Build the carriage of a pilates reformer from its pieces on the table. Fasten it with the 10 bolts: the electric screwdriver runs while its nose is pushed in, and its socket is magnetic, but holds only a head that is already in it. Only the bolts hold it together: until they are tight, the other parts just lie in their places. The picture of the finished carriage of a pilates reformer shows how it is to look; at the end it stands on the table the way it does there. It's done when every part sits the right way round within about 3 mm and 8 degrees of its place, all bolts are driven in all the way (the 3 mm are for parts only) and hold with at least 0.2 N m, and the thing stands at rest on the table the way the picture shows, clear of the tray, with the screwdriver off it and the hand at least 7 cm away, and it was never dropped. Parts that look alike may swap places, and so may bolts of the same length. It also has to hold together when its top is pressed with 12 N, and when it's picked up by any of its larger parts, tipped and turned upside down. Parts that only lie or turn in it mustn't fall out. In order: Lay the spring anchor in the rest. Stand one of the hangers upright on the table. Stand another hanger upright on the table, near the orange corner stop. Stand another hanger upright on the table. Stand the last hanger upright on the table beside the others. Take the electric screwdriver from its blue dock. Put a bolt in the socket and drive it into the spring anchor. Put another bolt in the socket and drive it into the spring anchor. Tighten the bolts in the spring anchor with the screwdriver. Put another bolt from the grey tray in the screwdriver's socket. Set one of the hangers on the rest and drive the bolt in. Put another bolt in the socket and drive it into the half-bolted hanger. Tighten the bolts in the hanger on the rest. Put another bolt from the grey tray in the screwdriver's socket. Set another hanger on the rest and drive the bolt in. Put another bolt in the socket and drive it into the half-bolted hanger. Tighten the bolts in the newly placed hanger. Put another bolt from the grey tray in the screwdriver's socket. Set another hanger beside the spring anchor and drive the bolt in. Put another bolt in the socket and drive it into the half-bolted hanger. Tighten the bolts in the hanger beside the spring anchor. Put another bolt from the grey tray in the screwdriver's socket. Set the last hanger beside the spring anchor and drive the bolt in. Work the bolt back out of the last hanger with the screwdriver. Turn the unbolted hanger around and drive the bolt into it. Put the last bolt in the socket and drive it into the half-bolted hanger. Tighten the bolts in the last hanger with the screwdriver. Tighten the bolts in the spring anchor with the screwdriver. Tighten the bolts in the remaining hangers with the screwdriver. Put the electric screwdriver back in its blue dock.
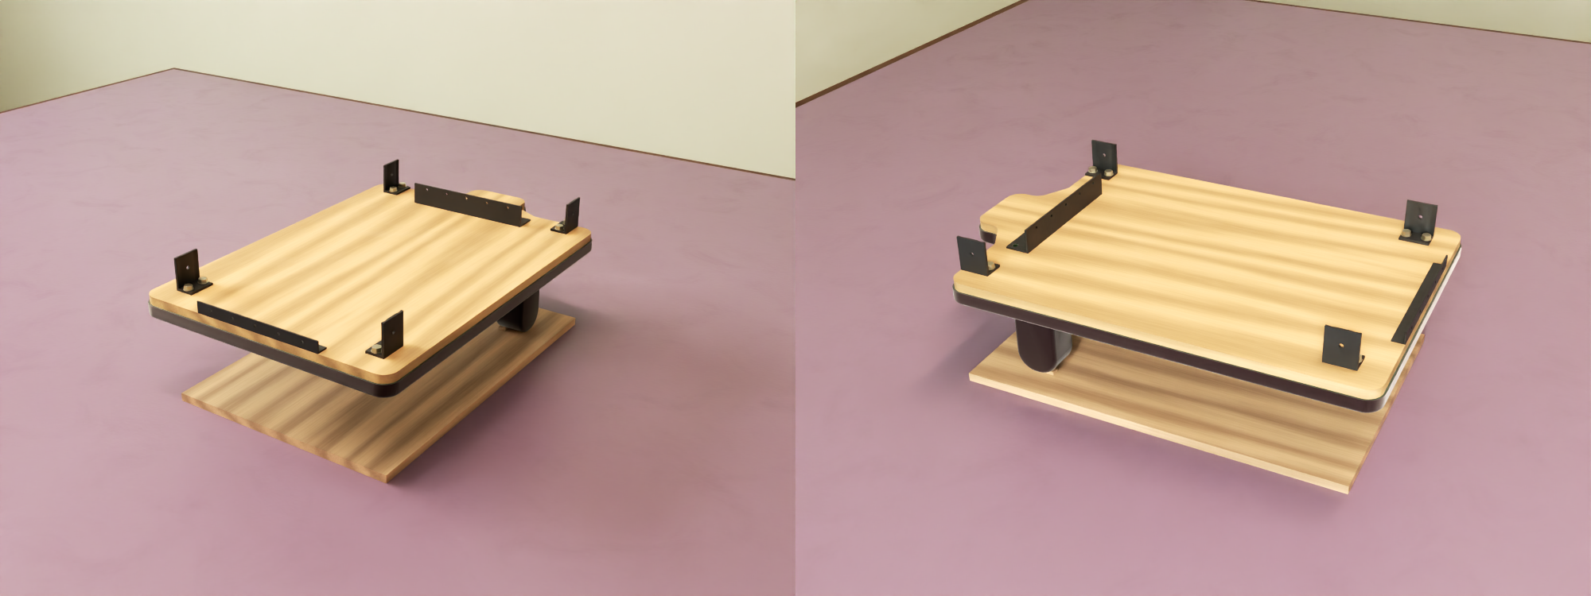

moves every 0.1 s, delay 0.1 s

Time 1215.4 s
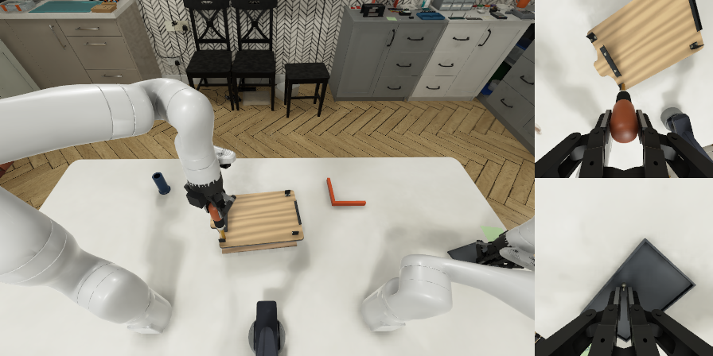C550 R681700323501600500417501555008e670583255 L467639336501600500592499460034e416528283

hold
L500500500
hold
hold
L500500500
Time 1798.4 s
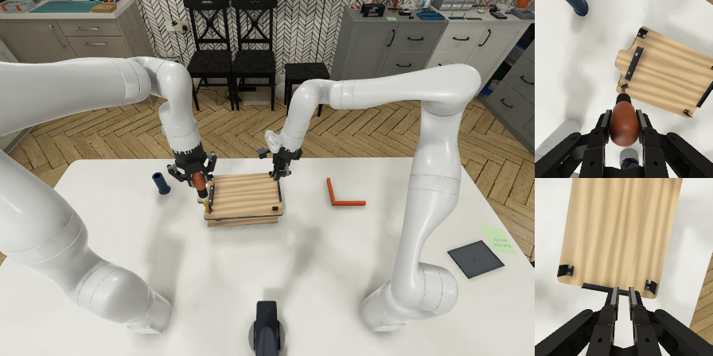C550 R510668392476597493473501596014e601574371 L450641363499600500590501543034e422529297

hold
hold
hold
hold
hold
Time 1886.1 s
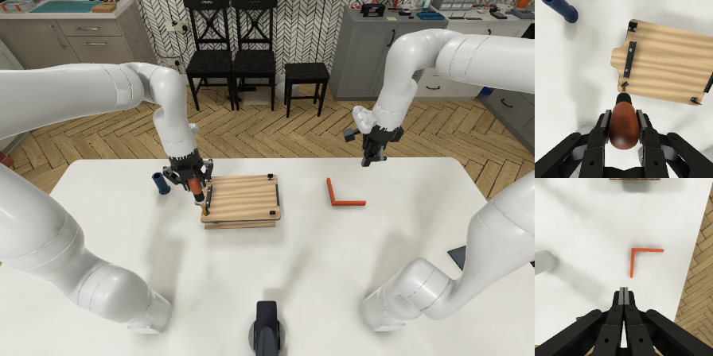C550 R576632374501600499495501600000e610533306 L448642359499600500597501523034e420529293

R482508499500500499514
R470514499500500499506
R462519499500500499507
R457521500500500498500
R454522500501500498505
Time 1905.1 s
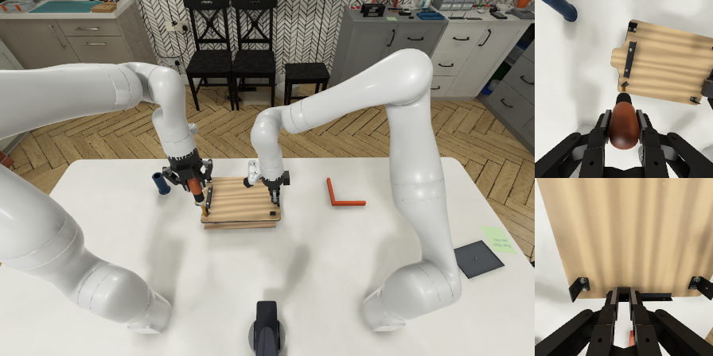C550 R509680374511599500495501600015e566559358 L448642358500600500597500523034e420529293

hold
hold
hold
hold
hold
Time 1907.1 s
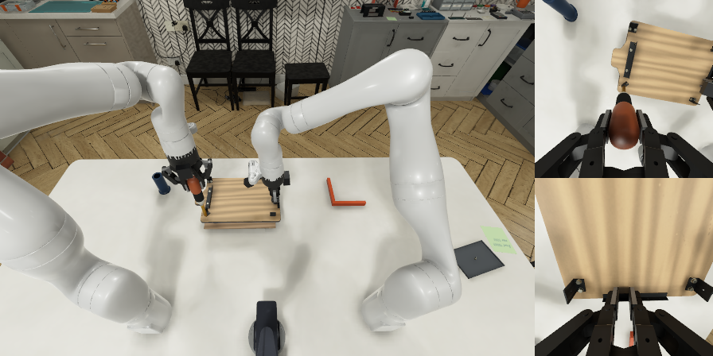C550 R509680374510599500495501600015e566559358 L448641358500600499597500523034e420529293

hold
hold
hold
hold
hold
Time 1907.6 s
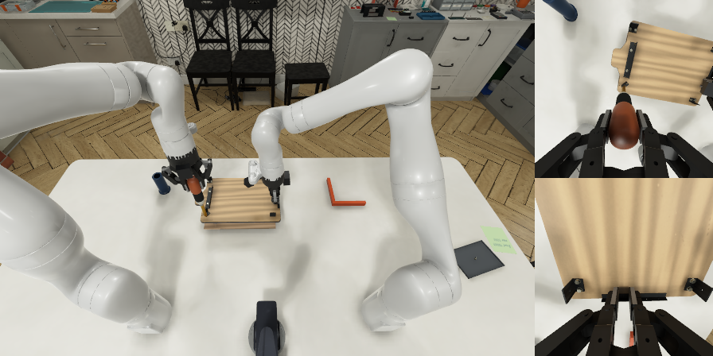C550 R509680374510599500495501600015e566559358 L448641358500600499597500523034e420529293

hold
hold
R504501501
hold
hold
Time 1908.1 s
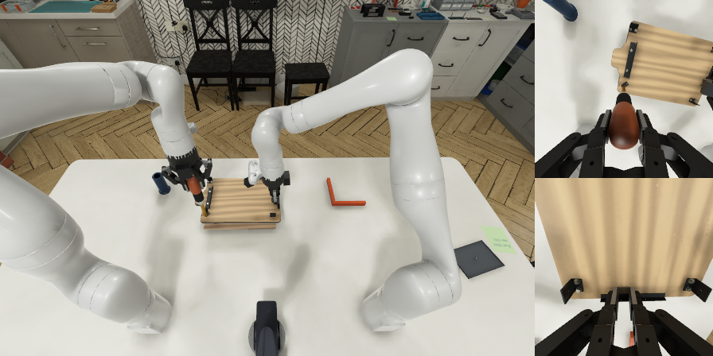C550 R509680374510599499495501600015e566559358 L448641358500600499597500523034e420529293

hold
hold
hold
R504502501 L497496500
R505502501
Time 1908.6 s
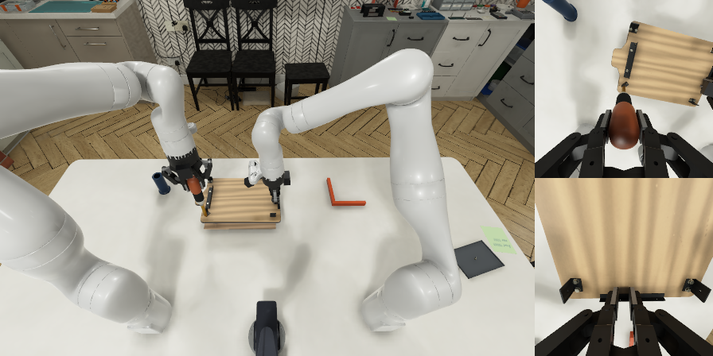C550 R509680374510599500495501600015e566559358 L448641358500600499597500523034e420529293

R506502501 L496496501
R507503502
L495496500
R507503502 L496496500
hold
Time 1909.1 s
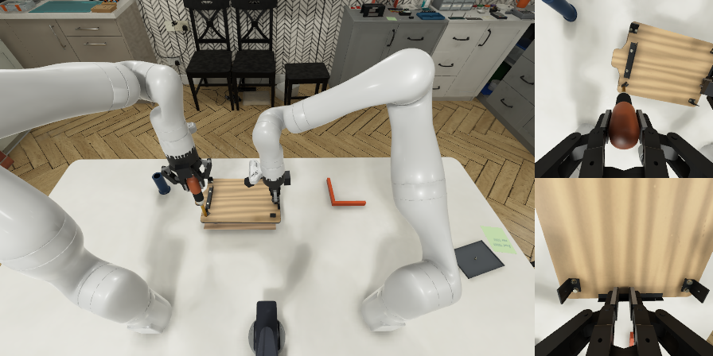C550 R510680375510600499495501600015e567559358 L447641358501600499597499523034e420529293

hold
hold
hold
hold
hold
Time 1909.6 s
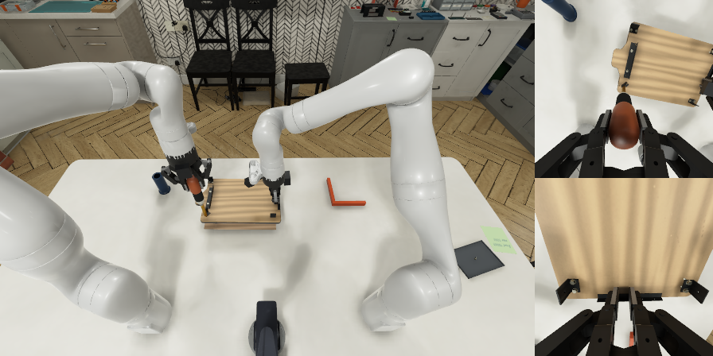C550 R510680375510600500495501600015e567559358 L447641358501600499597499523034e420529293

hold
hold
hold
L496496500
hold
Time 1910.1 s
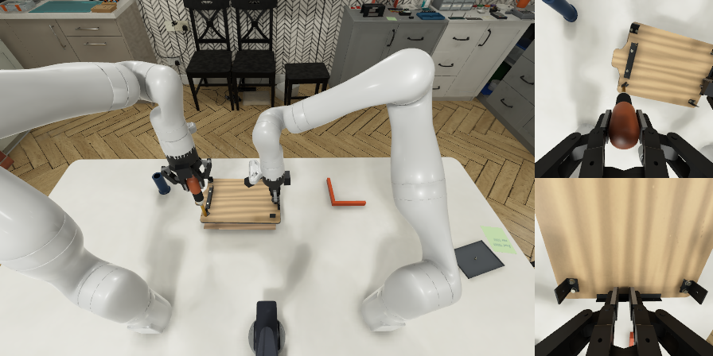C550 R509680375510600500495501600015e567559358 L447641358501600500597499523034e420529293

hold
hold
hold
hold
hold
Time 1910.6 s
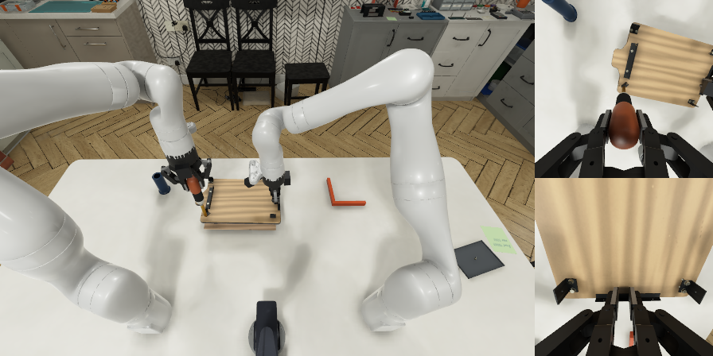C550 R510680375510599500495501600015e567559358 L447641358501600499597499523034e420529293

hold
hold
hold
hold
hold
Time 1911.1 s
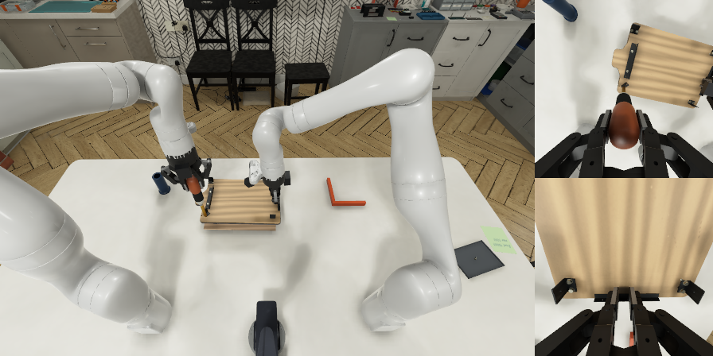C550 R510680375510600499495501600015e567559358 L447641358501600499597499523034e420529293

hold
hold
hold
hold
hold
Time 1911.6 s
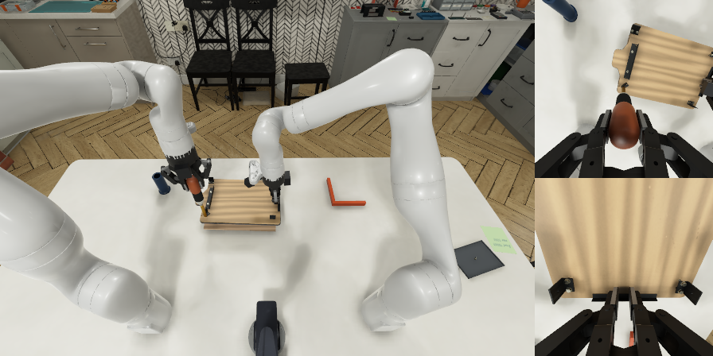C550 R510680375510599500495501600015e567559358 L447641358501600500597499523034e420529292

hold
hold
hold
hold
hold
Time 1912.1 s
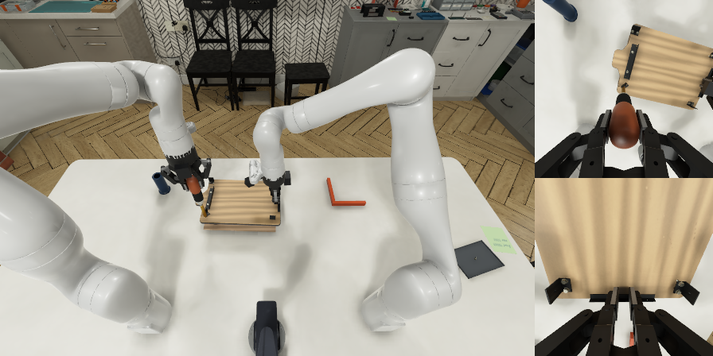C550 R510680375510600499495501600015e567559358 L447641358501600499597499523034e420529292

hold
hold
hold
hold
hold
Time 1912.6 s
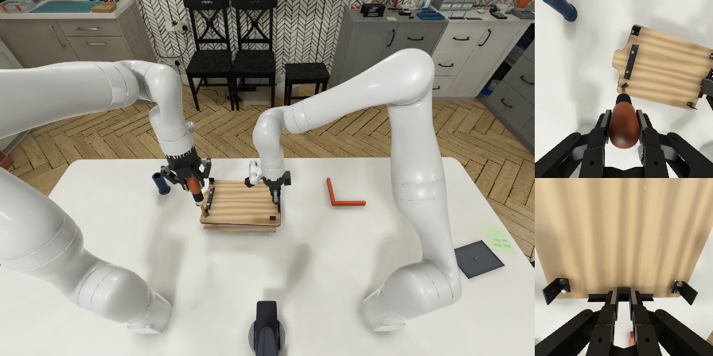C550 R510680375510600499495501600015e567559358 L447641358501600499597499523034e420529293

hold
hold
hold
hold
hold
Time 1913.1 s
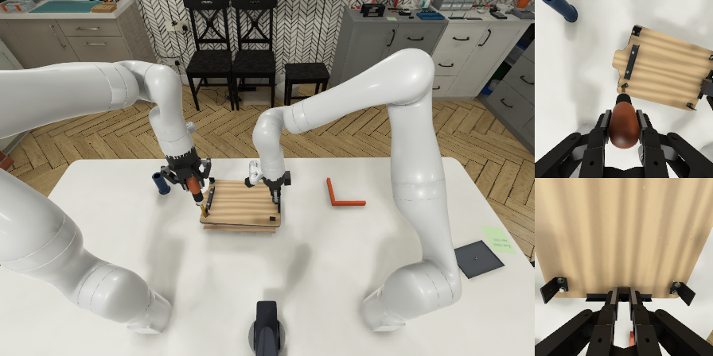C550 R510680375510599500495501600015e567559358 L447641358501600500597499523034e420529292

hold
hold
hold
hold
hold
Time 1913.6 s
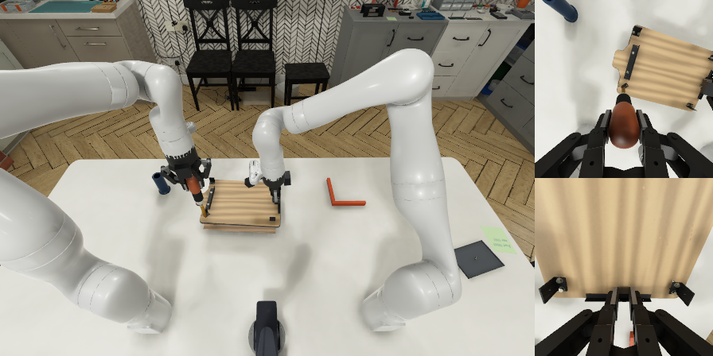C550 R510680375510599500495501600015e567559358 L447641358501600500597499523034e420529292

hold
hold
hold
hold
hold
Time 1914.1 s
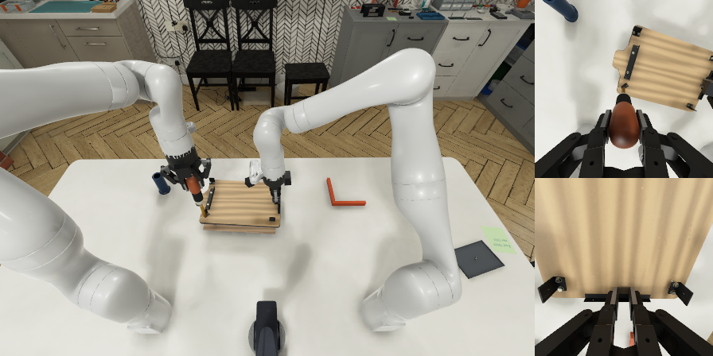C550 R510680375510600499495501600015e567559358 L447641358501600500597499523034e420529292

hold
hold
hold
hold
hold
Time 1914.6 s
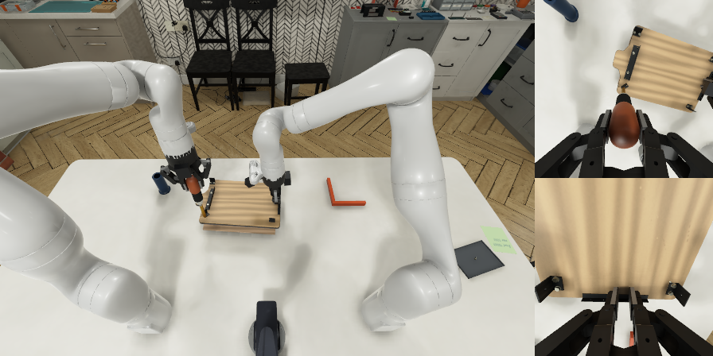C550 R510680375510599500495501600015e567559358 L447641358501600500597500523034e420529292

hold
hold
hold
hold
hold
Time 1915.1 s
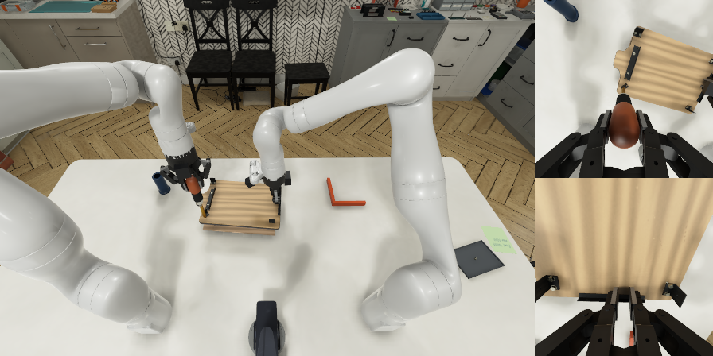C550 R510680375510599499495501600015e567559358 L447641358501600500597500523034e420529292

hold
hold
hold
hold
hold
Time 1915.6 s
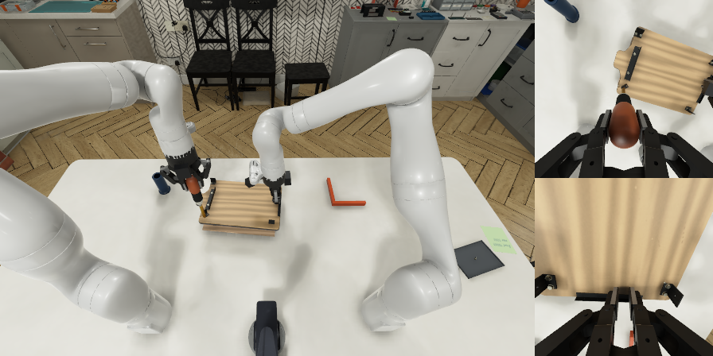C550 R510680375511599500495501600015e567559358 L447641358500600500597500523034e420529292

hold
hold
hold
hold
hold
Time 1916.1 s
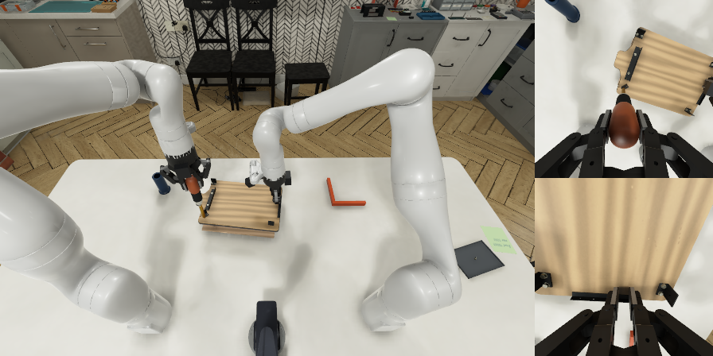C550 R510680375510599499495501600015e567559358 L447641358500600499597500523034e420529292

hold
hold
hold
hold
hold
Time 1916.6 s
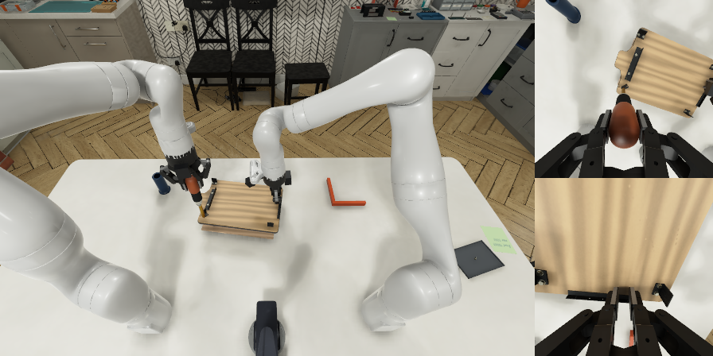C550 R511680375511599499495501600015e567559358 L446641358499600500597501523034e420529292

hold
hold
hold
hold
hold
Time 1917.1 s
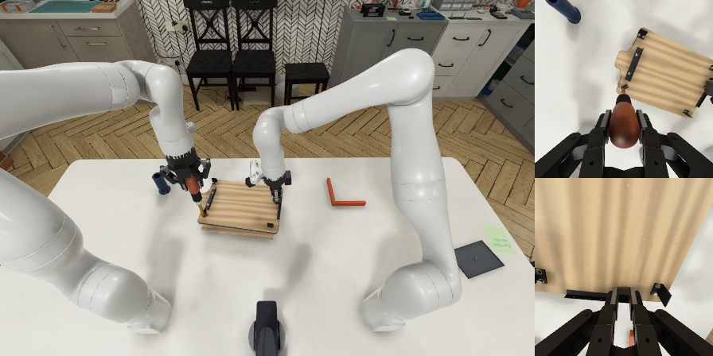C550 R511680375511599499495501600015e567559358 L446641358499600500597501523034e420529292

R503503500 L499497500
R504504501
L498497500
R504506501 L498497499
L498496499
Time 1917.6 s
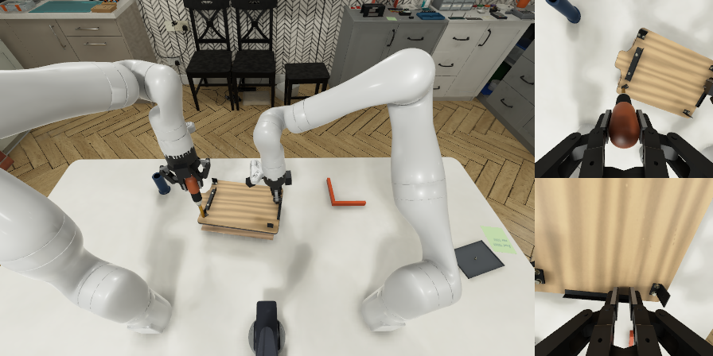C550 R511680375511599499495501600015e567559358 L446641358500600500597500523034e419529292

R505505501 L498496500
L497496500501500499500
hold
L497496500
hold
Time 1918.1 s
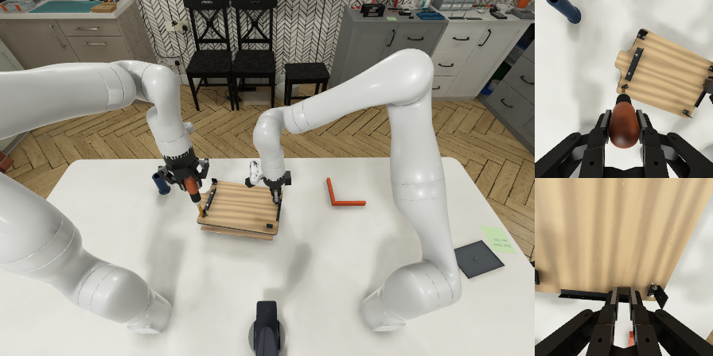C550 R510681375510599500495501600015e567559359 L446640358500600500597500523034e419529291

L497496500
hold
L496496500501500499500
L496495500
L496495500
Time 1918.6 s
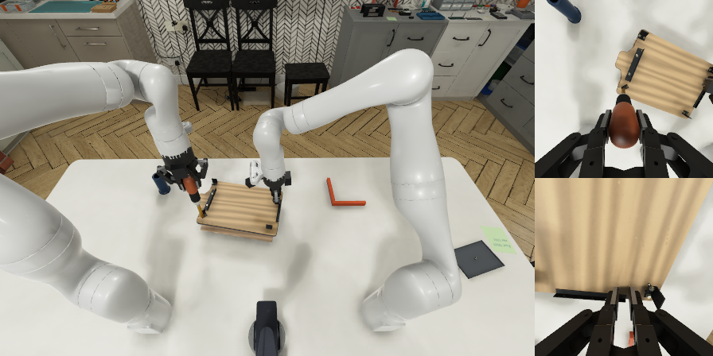C550 R510681375510599500495501600015e567559358 L445640358500600500597499522034e419528290

L498495501501499499500
hold
hold
hold
L498496500
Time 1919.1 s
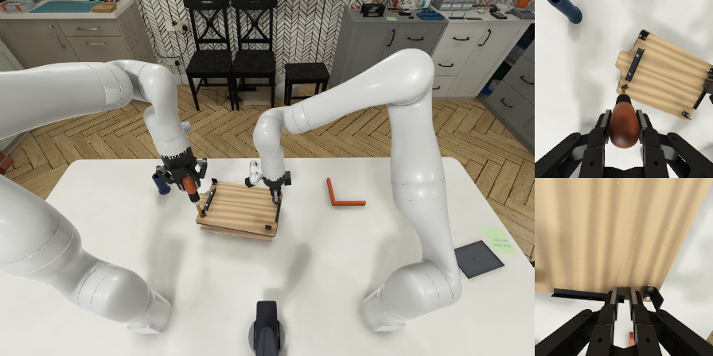C550 R510681375510600500495500600014e567559358 L445640358501600500597499523034e419528290

hold
hold
hold
hold
hold
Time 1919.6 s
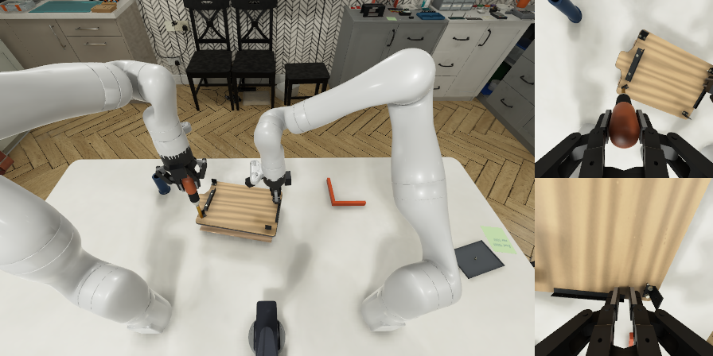C550 R511681375510600500495501600015e567559358 L445640358501600500597499523034e419528290

hold
hold
hold
hold
hold
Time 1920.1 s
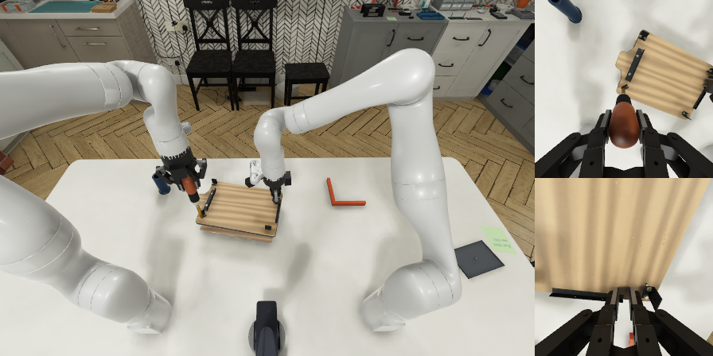C550 R510681375509600500495501600015e567559358 L444640358501600500597499523034e419528290

hold
hold
hold
hold
hold
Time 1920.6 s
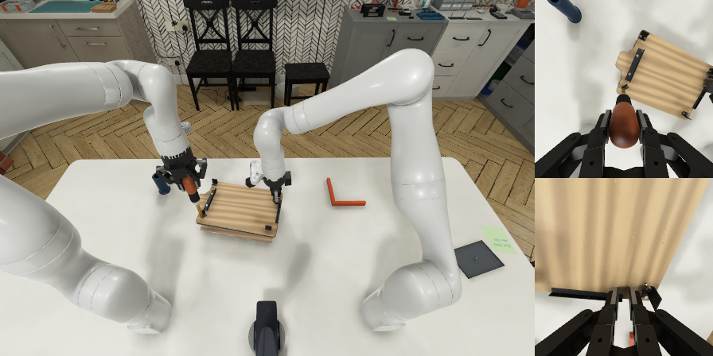C550 R510681375510599500495501600015e567559359 L445640358501600500597499523034e419528290

hold
hold
hold
hold
hold
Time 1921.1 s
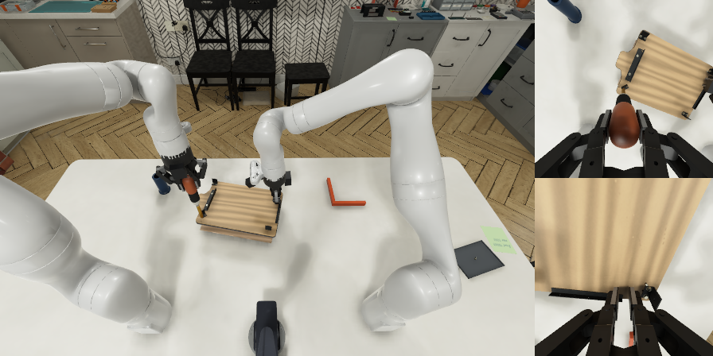C550 R510681375510599500495501600015e567559359 L445640358501600500597499523034e419528290

hold
hold
hold
hold
hold
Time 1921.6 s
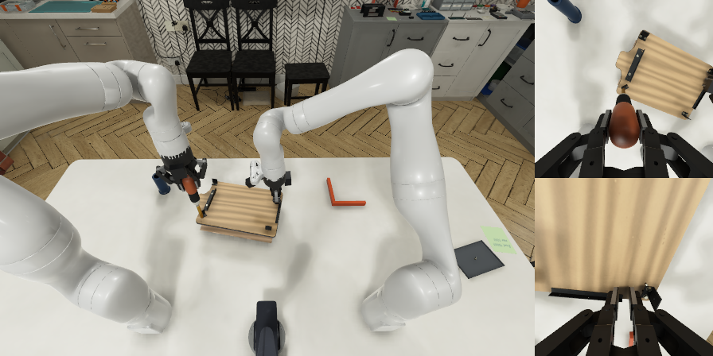C550 R510681375510599500495501600015e567559359 L445640358501600500597499523034e419528290

hold
hold
hold
hold
hold
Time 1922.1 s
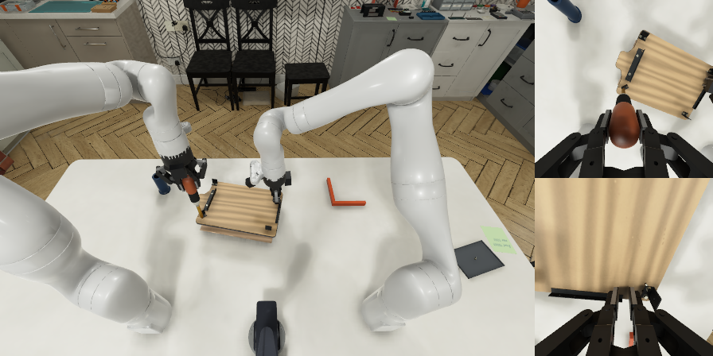C550 R510681375510600500495501600015e567559359 L445640358501600500597499523034e419528290

hold
hold
hold
hold
hold
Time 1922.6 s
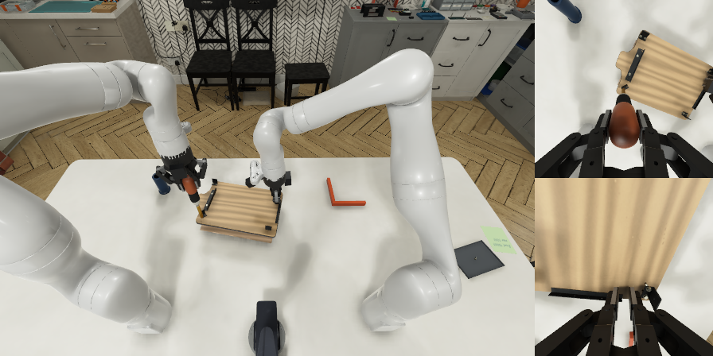C550 R510681375510599500495501600015e567559359 L445640358501600500597499523034e419528290

hold
hold
hold
hold
hold
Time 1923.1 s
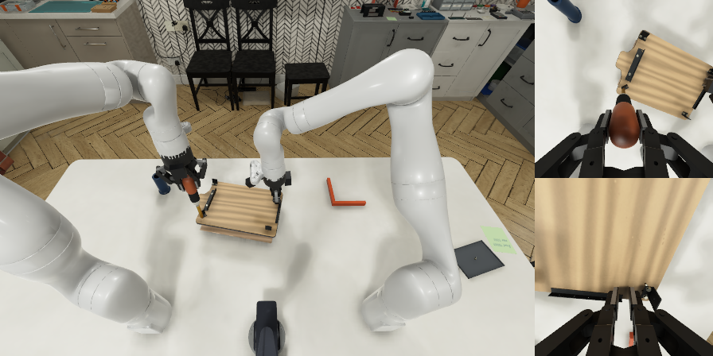C550 R510681375510599500495501600015e567559359 L445640358501600500597499523034e419528290

hold
hold
hold
hold
hold
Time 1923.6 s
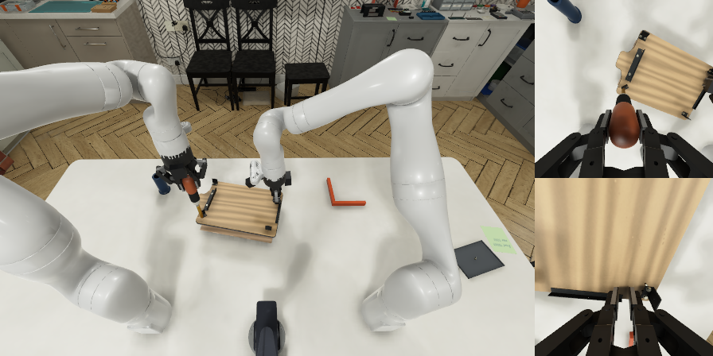C550 R510681375510599500495501600015e567559359 L445640358501600500597499523034e419528290

hold
hold
hold
hold
hold
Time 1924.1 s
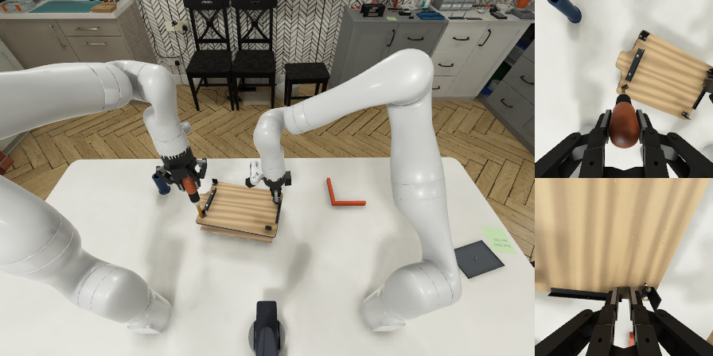C550 R510681375510599500495501600015e567559359 L445640358501600500597499523034e419528290

hold
hold
hold
hold
hold
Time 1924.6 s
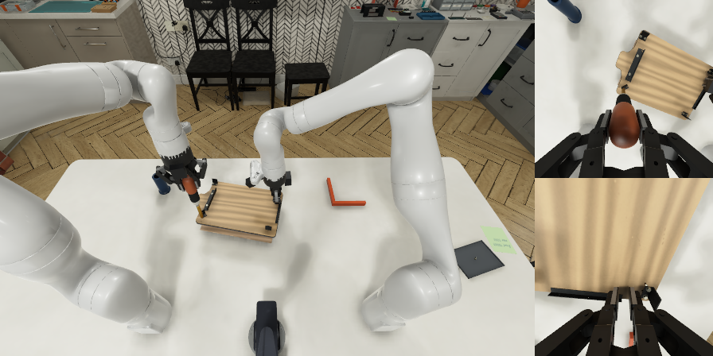C550 R511681375510599500495501600015e567559359 L445640358501600500597499523034e419528290

hold
hold
hold
hold
hold
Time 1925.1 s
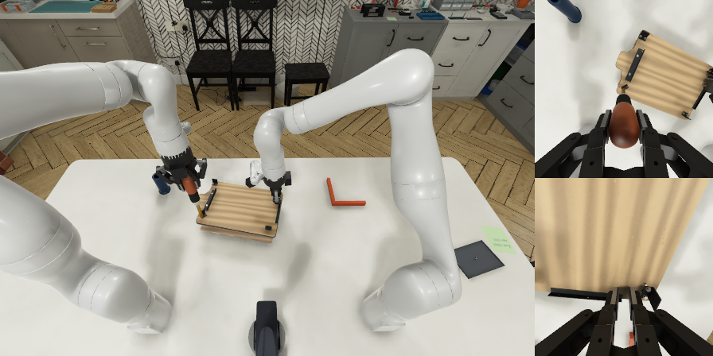C550 R510681375510599500495501600015e567559359 L445640358501600500597499523034e419528290

hold
hold
hold
hold
hold
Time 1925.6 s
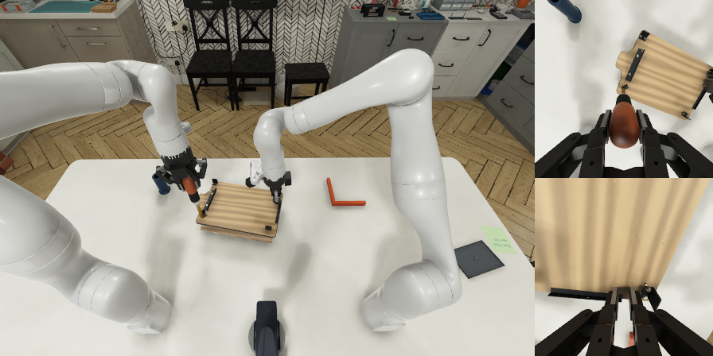C550 R510681375510599500495501600015e567559359 L445640358501600500597499523034e419528290

hold
hold
hold
hold
hold
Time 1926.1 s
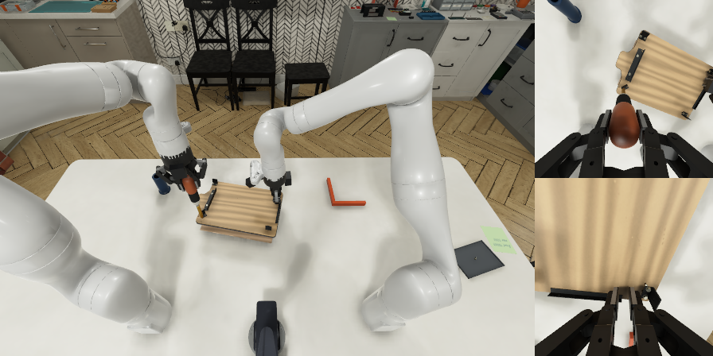C550 R510681375510599500495501600015e567559358 L445640358501600500597499523034e419528290

hold
hold
hold
hold
hold
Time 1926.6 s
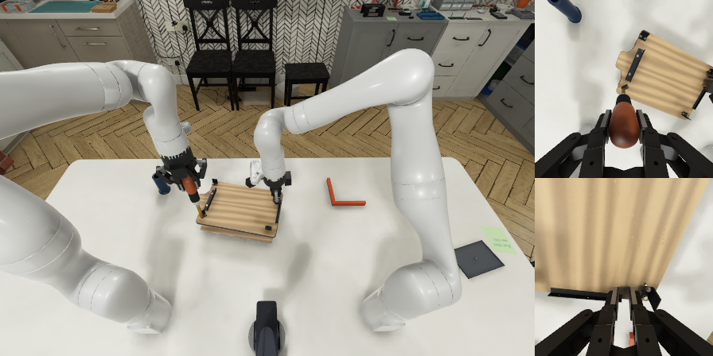C550 R511681375510599500495501600015e567559359 L445640358501600500597499523034e419528290

hold
hold
hold
hold
R505502500
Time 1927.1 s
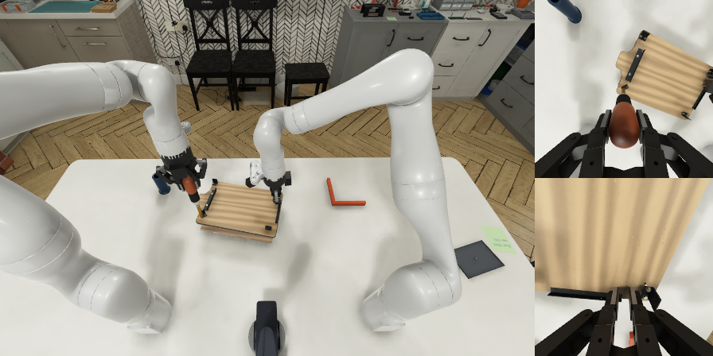C550 R511681375510599500495501600015e567559359 L445640358501600500597499523034e419528290

R504501500 L498497499
R503499500 L499498499502500500500
R501498500e501501502 L499498498
R500495499 L500498498502500500500
R500493499 L500499498
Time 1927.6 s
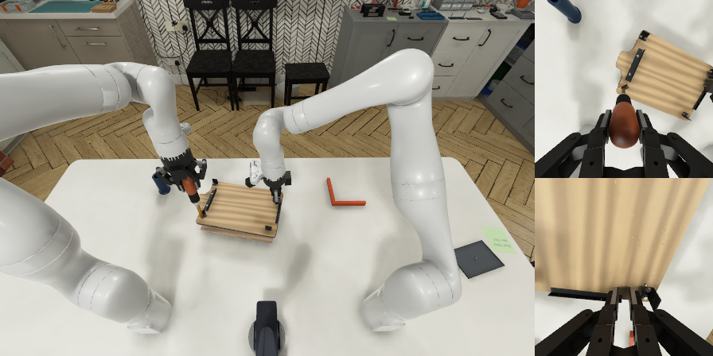C550 R510680375511599500495501600015e567559359 L444641357501600501597499523034e419528289

R499489499 L501499498502500501500
R500487500 L501499498502500500500
R500486500 L502499499
R500485501 L502500499502500498500
R499485500 L503500499
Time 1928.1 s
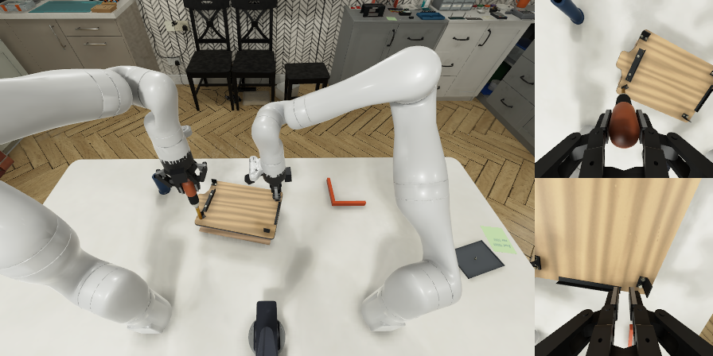C550 R511675375511599500495501600015e568557357 L444641356498600503597501523034e418528288

R499486500 L502500498502500498500
R500487500 L502501499502500498500
R500488501 L503501499502500499500
R500491500 L503500499
hold
